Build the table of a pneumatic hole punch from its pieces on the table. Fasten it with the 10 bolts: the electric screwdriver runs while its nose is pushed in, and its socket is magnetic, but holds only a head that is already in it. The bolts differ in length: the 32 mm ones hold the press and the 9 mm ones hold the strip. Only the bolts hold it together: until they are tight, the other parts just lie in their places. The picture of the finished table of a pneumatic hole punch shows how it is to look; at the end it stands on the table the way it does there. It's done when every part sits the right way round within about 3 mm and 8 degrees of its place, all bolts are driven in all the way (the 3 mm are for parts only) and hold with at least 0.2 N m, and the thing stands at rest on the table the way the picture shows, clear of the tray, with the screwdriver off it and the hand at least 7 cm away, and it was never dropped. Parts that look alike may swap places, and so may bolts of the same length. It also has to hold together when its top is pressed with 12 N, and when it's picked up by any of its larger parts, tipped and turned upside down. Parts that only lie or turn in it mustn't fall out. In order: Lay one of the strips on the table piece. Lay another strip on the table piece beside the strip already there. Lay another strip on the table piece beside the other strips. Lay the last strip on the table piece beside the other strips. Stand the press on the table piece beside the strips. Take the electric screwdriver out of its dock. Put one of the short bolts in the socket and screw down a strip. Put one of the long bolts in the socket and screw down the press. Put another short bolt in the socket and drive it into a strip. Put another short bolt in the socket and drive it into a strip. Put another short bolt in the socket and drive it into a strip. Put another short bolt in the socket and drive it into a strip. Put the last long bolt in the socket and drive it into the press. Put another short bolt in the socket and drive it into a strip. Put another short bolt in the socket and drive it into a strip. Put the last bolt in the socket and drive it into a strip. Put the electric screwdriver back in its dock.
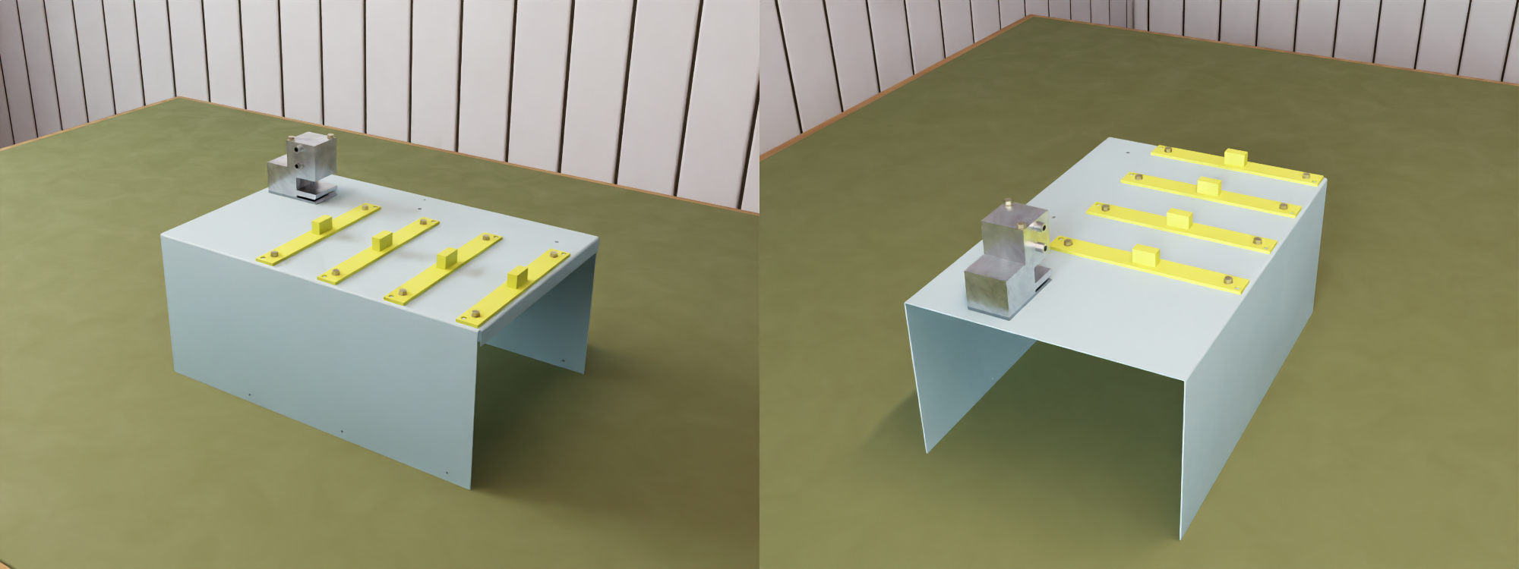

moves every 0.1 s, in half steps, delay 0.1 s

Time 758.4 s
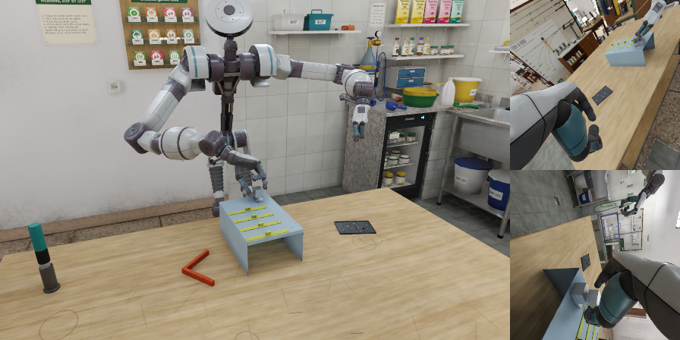C522 R501637561534569436591492541031t522522653i522593655m509554593e365609640 L620615644500600500517500599001t524457633i527426635m509446592e631553782

R496488506
R493482510
R493472514
R491466517
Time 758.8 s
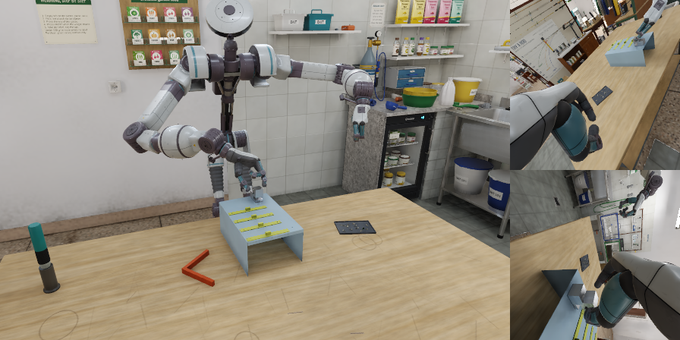C522 R500634562534569436591492541031t522522653i522593655m509554593e363608641 L620615644500600500517500599001t524457633i527426635m509446592e631553782

R491460519
R491460519
R491468515
R493476512
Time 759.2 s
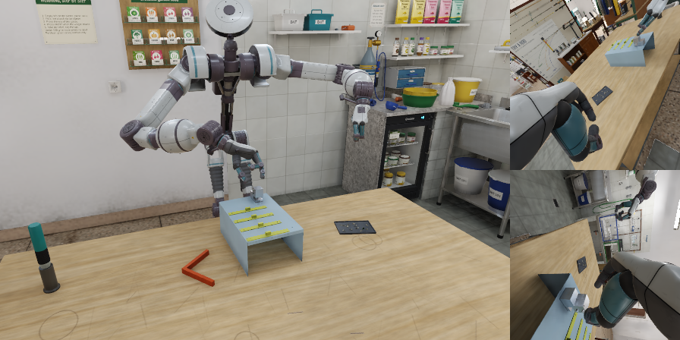C522 R498627566534569436591492541031t522522653i522593655m509554593e360606641 L620615644500600500517500599001t524457633i527426635m509446592e631553782

R498486506
R500492504
hold
hold
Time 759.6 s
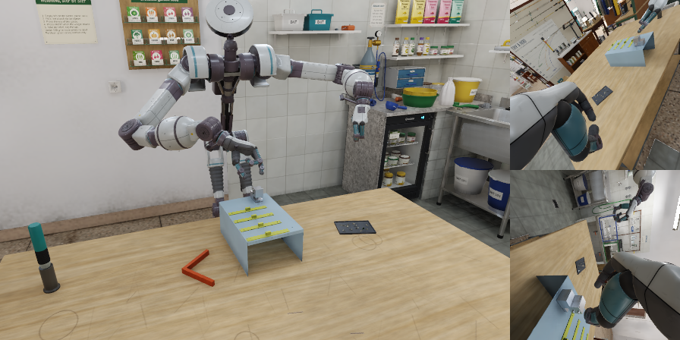C522 R498624568534569436591492541031t522522653i522593655m509554593e359604641 L620615644500600500517500599001t524457633i527426635m509446592e631553782

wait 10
B504499500
B515496500
B529493500
B543489500
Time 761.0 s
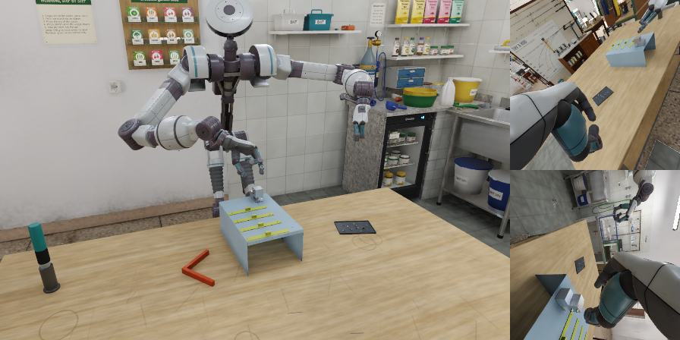C522 R498623566534568436591493541031t522522653i522593655m509554593e359604639 L620614642500600499517501599001t524457633i527426635m509446592e631553780

B554486500
B561484499
B562484499
B559485500
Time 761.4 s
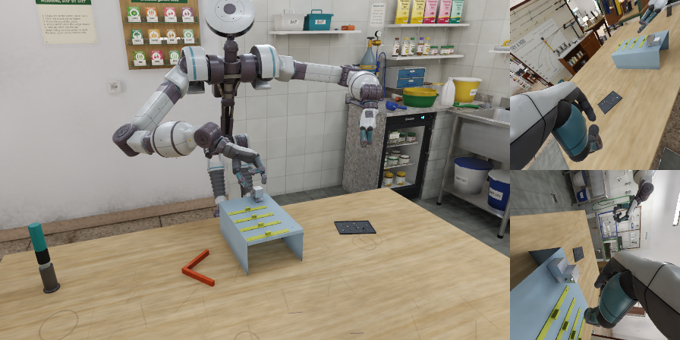C522 R500624541534569436591492540031t522522653i522593655m509554593e361604618 L622615617500600500517500598001t524457633i527426635m509446592e633553760

B551487500
B540490500
B526493500
B512497500
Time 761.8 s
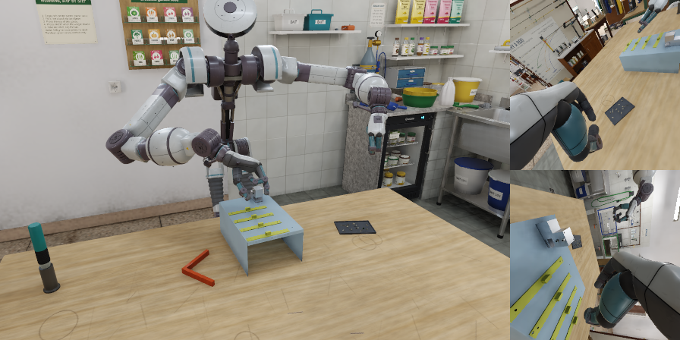C522 R502625521534569437591492541031t522522653i522593655m509554593e363604596 L624616597500600500517500598001t524457633i527426635m509446592e635554737

hold
hold
hold
hold
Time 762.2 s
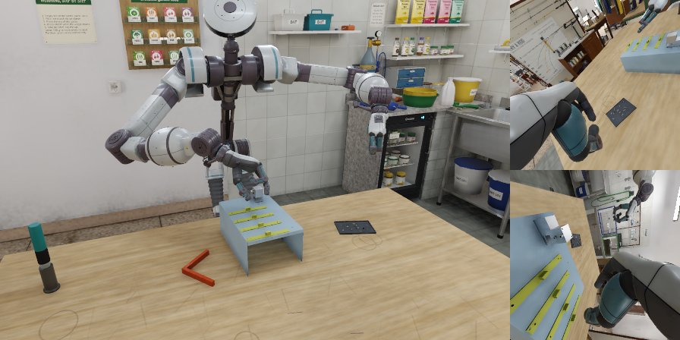C522 R502624521534569436591492541031t522522653i522593655m509554593e363604593 L624615597500600500517500598001t524457633i527426635m509446592e635554734

hold
hold
hold
hold
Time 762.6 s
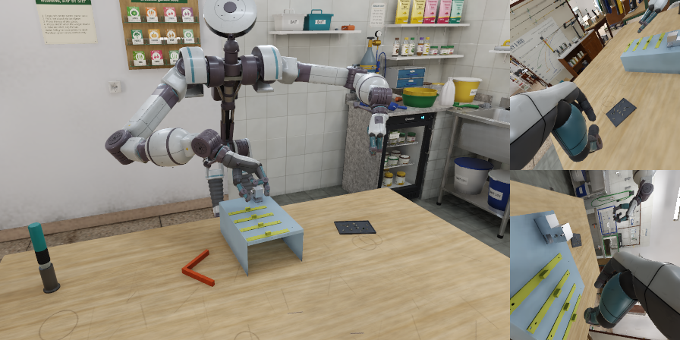C522 R502625520534569436591492540031t522522653i522593655m509554593e363604593 L624615596500600500517500598001t524457633i527426635m509446592e635553734

hold
hold
hold
hold
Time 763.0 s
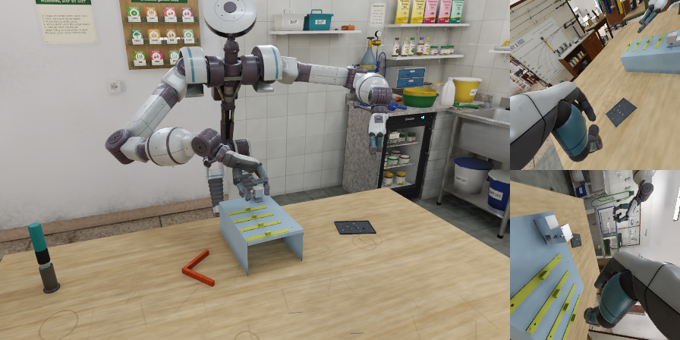C522 R502624520534569436591492540031t522522653i522593655m509554593e363604593 L624615596500600500517500598001t524457633i527426635m509446592e635553734

hold
hold
hold
hold
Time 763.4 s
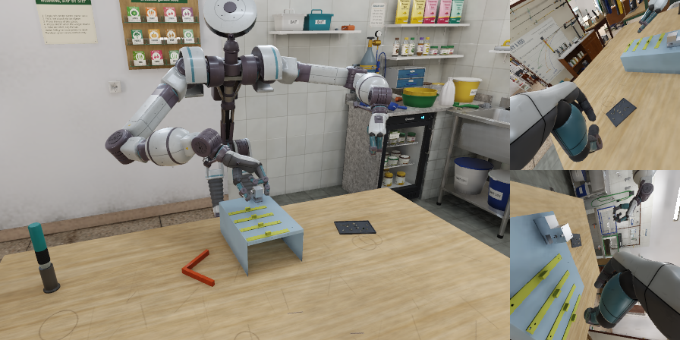C522 R502624520534569436591492540031t522522653i522593655m509554593e363604593 L624615596500600500517500598001t524457633i527426635m509446592e635553734

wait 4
Rt506503501i501500499m499501501
Rt535520498i504502494m499504511
Rt559545483i506504486m498514525
Rt557567462i507503481m498538538
Rt526572450i507507483m499543531
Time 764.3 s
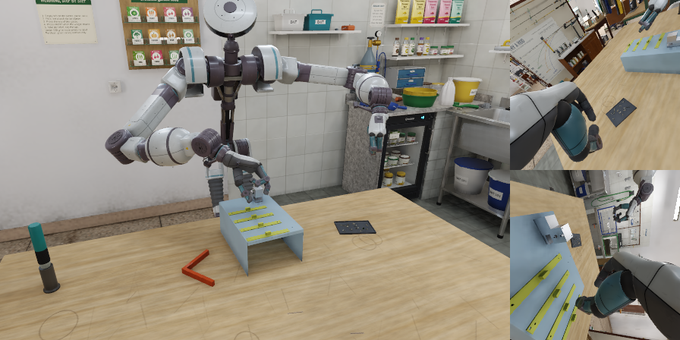C522 R502624520534569436591492540014t560542650i526594647m508559606e363604593 L624615596500600500517500598001t524457633i527426635m509446592e635553734

Rt501552461i505507493
Rt497523481i503504496m501516504
Rt494508495i501501498
Rt495503500
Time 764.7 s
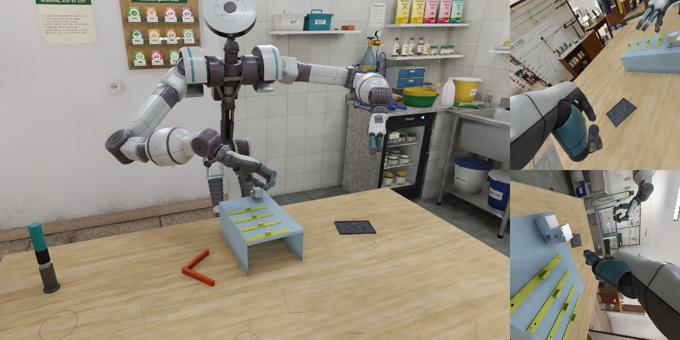C522 R502624520534569436591492540000t588614600i533601631m507602637e363604593 L624615596500600500517500598001t524457633i527426635m509446592e635553734

Rt496503499
hold
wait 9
Ri500499500m500499499
Ri499487494m500486493
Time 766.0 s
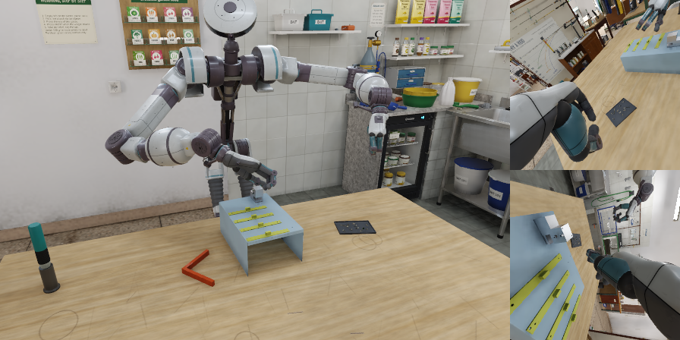C522 R502624520534569436591492540000t583618598i533600630m507604637e363604593 L624615596500600500517500598001t524457633i527426635m509446592e635553734

R498500498i499478486m500476485
R488498497502502496500i499476480m500473478
R476496495506504492500i500488490m500487489
R459496488511506487500i501518514m500520516
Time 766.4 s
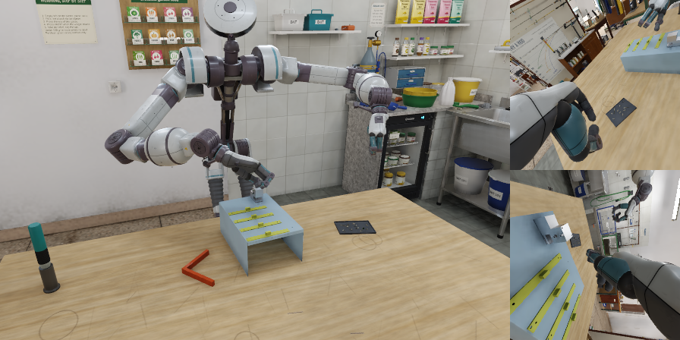C522 R501624520535569437591491540000t583618598i532575612m507577617e362604594 L624615596500600500517500598001t524457633i527426635m509446592e635553734

R439498480515508481500i501524518m500528520
R419496473522512473500m500522512
R403496472526516469500i500509503m500510503
R396494468526518465500
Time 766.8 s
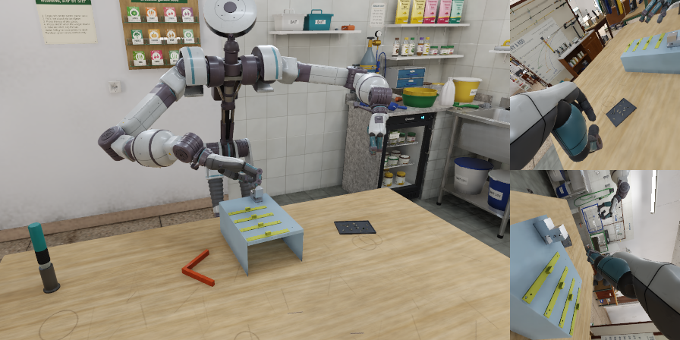C522 R488623516541571443591473531000t583618598i533598629m507602636e353603599 L624615596500600500517500598001t524457633i527426635m509446592e635553734

R394494466526518465500
R392494462528516466500
R392492458528516464500
R392494460528518464500
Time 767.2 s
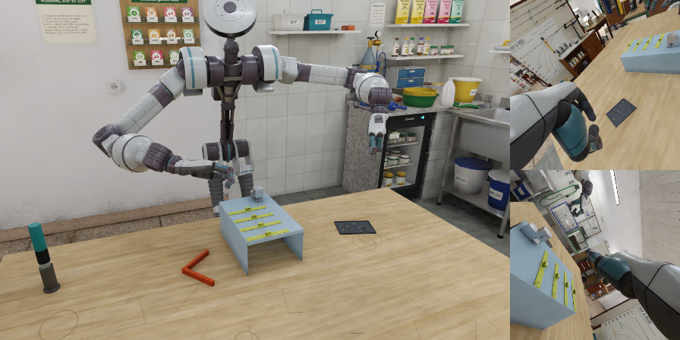C522 R467621509552571451584447513000t583618598i533601630m507605638e342603611 L624615596500600500517500598001t524457633i527426635m509446592e635553735

R392494462528520466500e487530551
R390492465528518466500
R390492465528518466500e491524544
R390496465528518464500
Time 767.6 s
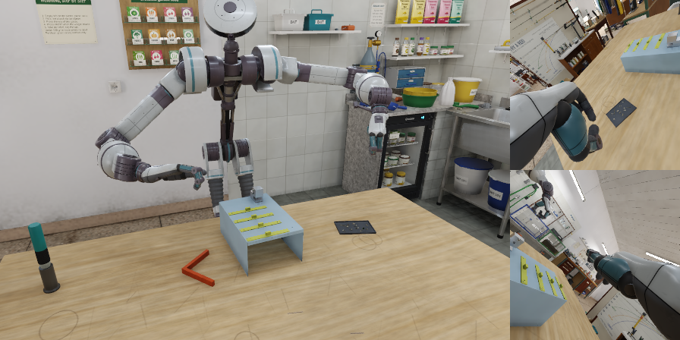C522 R443619502565564459566426488000t583618598i533601630m507605638e339611623 L624615596500600500517500598001t524457633i527426635m509446592e635553735

R392496462528518466500e498518530
R392500464528518466500
R392496466528518466500
R392498468530518464500e513528523
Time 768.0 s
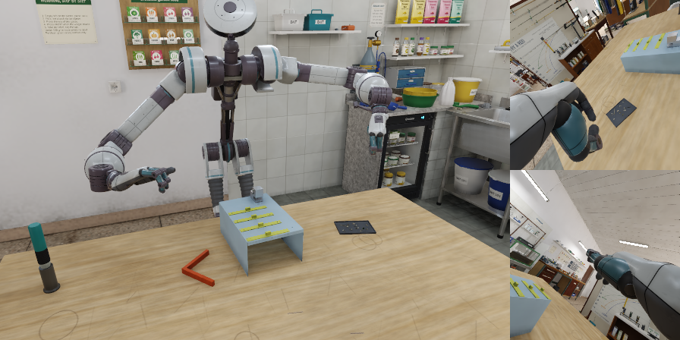C522 R424617495573556462547418468000t583618598i533601630m507605638e339613627 L624615596500600500517500598001t524457633i527426635m509446592e635553735

R394492468530518464500e523536517
R394494466530518464500
R394494466528518466500e525528510
R392494466528520466500
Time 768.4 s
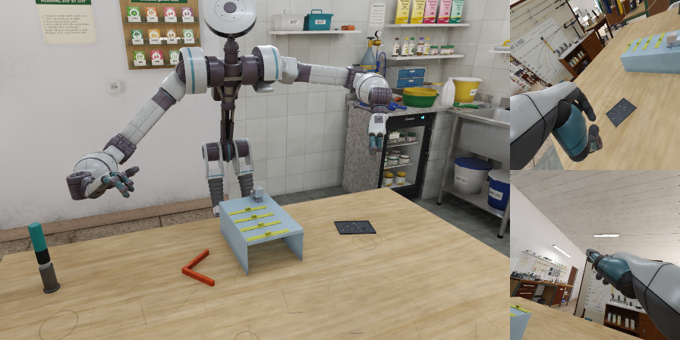C522 R402616489582545463521418447000t583618598i533601630m507605638e342619631 L624615596500600500517500598001t524457633i527426635m509446592e635554734

R394496468528520466500e514512503
R394496468530518466500e512510499
R394496470528518464500
R392498470528518464500
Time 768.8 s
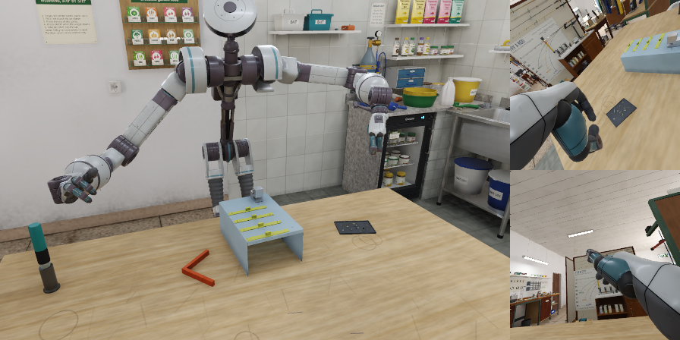C522 R381614482586532461495428430000t583618598i533601630m507605638e345621631 L624615596500600500517500598001t524457633i527426635m509446592e635553734

R392498468528518466500e496492494
R392498468530518466500
R394504468530520466500
R394504468530520466500
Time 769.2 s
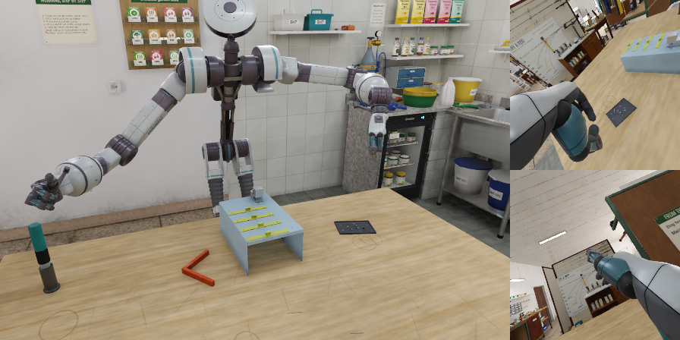C522 R359613476588518456470448420000t583618598i533601630m507605638e345620629 L624615596500600500517500598001t524457633i527426635m509446592e635553734

R396508470530520466500e487478487
R400514470528518466500
R410524471528518466500
R421540473526518469500
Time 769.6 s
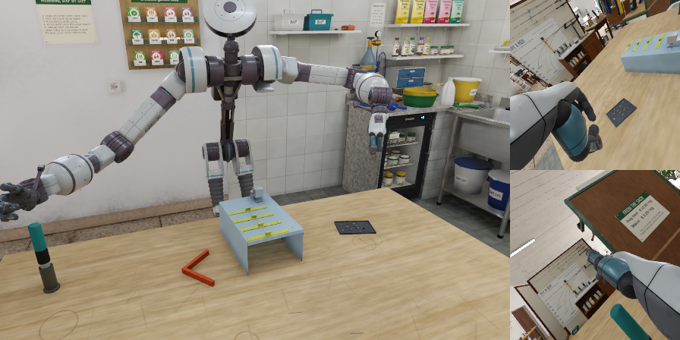C522 R338614469585507448451474417000t583618598i533601630m507605638e342615626 L624615596500600500517500598001t524457633i527426635m509446592e635553734

R435552478524516473500
R453558485519512479500
R469554490515510485500
R484544495508506492500
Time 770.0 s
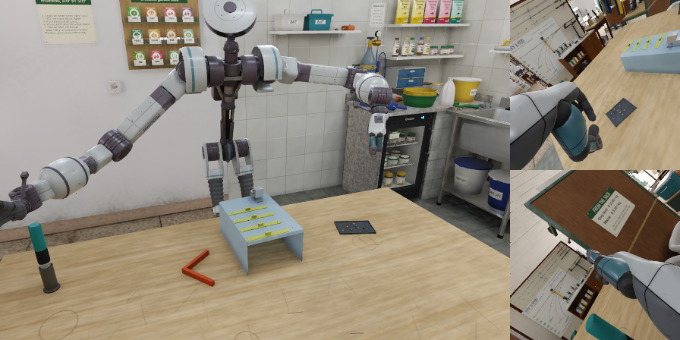C522 R326624465581500441441496419000t583618598i533601630m507605638e341612622 L624615596500600500517500598001t524457633i527426635m509446592e635553734

R494530498504504496500
R498516500
hold
R500504500
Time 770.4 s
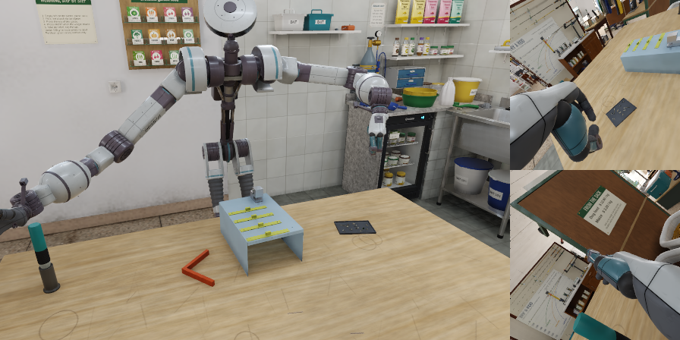C522 R324629465579499439439500421000t583618598i533601630m507605638e344613620 L624615596500600500517500598001t524457633i527426635m509446592e635553734

hold
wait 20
R502500500
R506500500
R516500499
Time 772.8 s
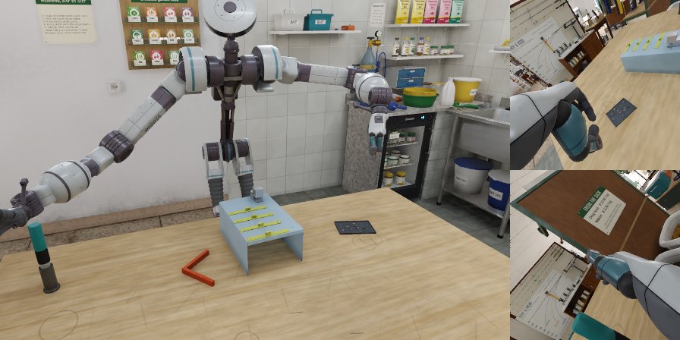C522 R324629465579499439439500421000t583618598i533601630m507605638e344613620 L624615596500600500517500598001t524457633i527426635m509446592e635553734

R528500498
R544500495
R556500493
R565500492e505518514
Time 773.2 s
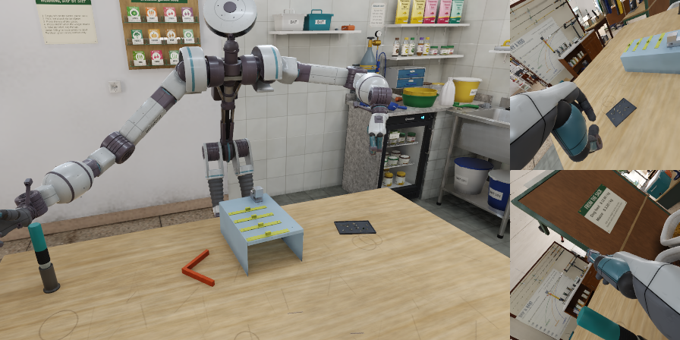C522 R329629464579500439439500421000t583618598i533601630m507605638e344615622 L624615596500600500517500598001t524457633i527426635m509446592e635553734

R563500492
R556500493
R550500495i500495498m500494498
R540502494i499484492m500482491
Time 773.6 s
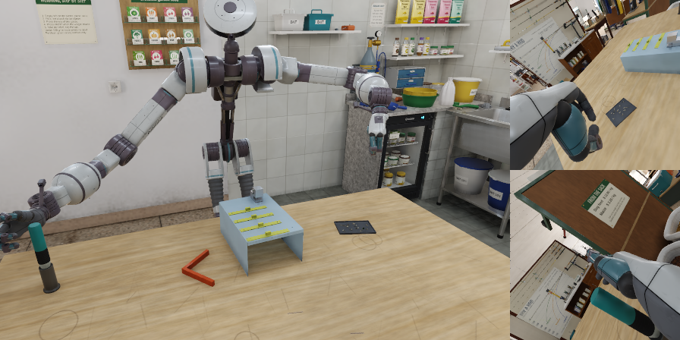C522 R342629463579500439439500421000t583618598i533601630m507605638e346618625 L624615596500600500517500598001t524457633i527426635m509446592e635553734

R534502494i499485491m500483490
R528500494i500486490m500484489
R524500495i500488489m500487488
R518502497i500489488m500488487
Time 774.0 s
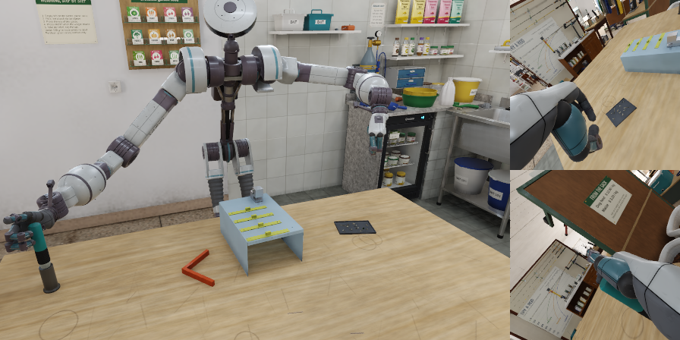C522 R349630461579500439439500421000t583618598i532583620m507586626e348621625 L624615596500600500517500598001t524457633i527426635m509446592e635553734

R514502499i500491488m500490487
Ri500493488m500491486
R504500500i500492487m500491486
Ri500492487m500492485
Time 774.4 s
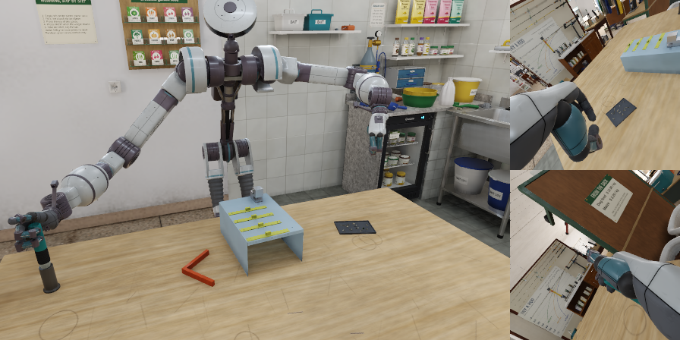C522 R352630461579500439439500421000t583618598i532570603m507571608e349621625 L624615596500600500517500598001t524457633i527426635m509446592e635553734

Ri500494489m500492485
Ri499500500m500501500
Ri500500499m500500499
Ri500500498m500500498
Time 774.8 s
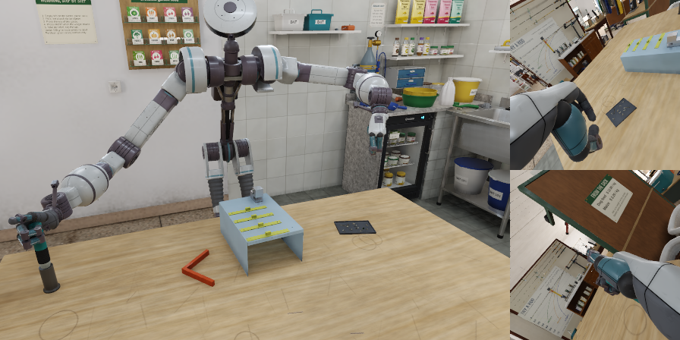C522 R353630461579499439439500421000t584618598i532562594m507562595e349621625 L624615596500600500517500598001t524457633i527426635m509446592e635553734

Rm500499497
Ri500499496m500499496
Ri500499496m500499495
Ri500499495m500499494
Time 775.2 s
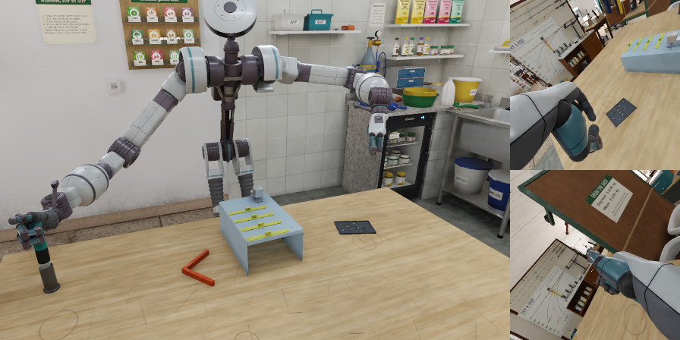C522 R352630461579500439439500421000t584618598i532562593m507562595e349621625 L624615596500600500517500598001t524457633i527426635m509446592e635553734

hold
Ri500499495m500499494
hold
Rm500499494
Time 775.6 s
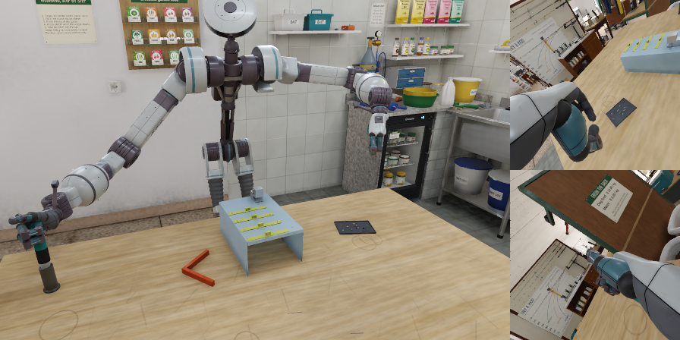C522 R353630461579499439439500421000t584618598i532561592m507561593e349622625 L624615596500600500517500598001t524457633i527426635m509446592e635553734

Ri501499495
Rm500499494
hold
Ri500499495
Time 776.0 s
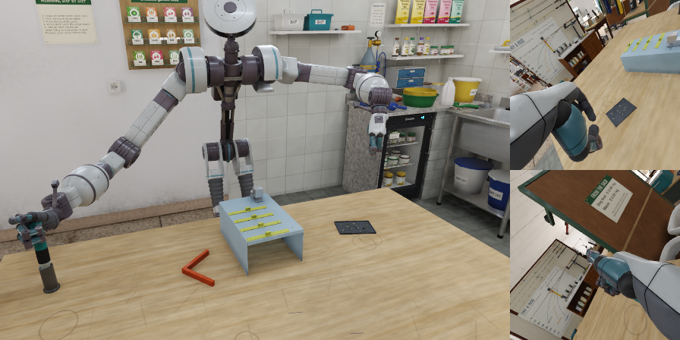C522 R353630461579499439439500421000t584618598i532560591m507560593e349622625 L624615596500600500517500598001t524457633i527426635m509446592e635553734

Rm500499494
hold
Ri500499495
hold
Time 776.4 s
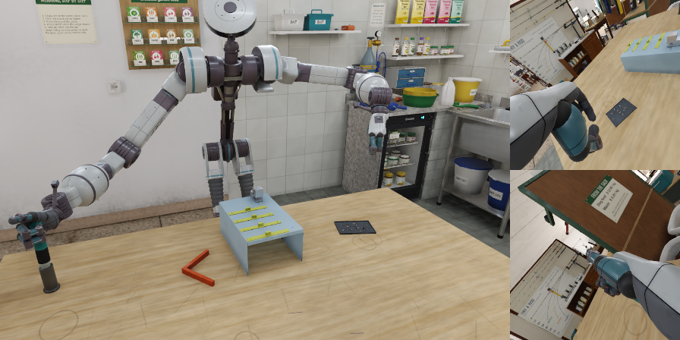C522 R353630461579499439439500421000t584618598i532559591m507559592e349622625 L624615596500600500517500598001t524457633i527426635m509446592e635553734

Ri500499494
Rm500499494
hold
Rm500500494
